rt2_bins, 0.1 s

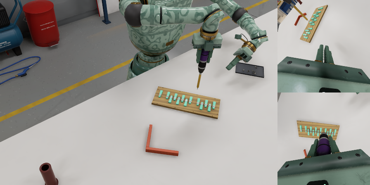R 554 -186 996, -1 2 -100, 58 82 1, 33. L 549 49 841, -8 -82 -57, -61 49 -62, 6. Base. Camera 1151 -998 1704, -58 45 -68, 61 79 1

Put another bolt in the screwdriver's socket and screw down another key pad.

0 130 118 122 127 129 122 202 129 134 128 139 109 113 237 128 128 128
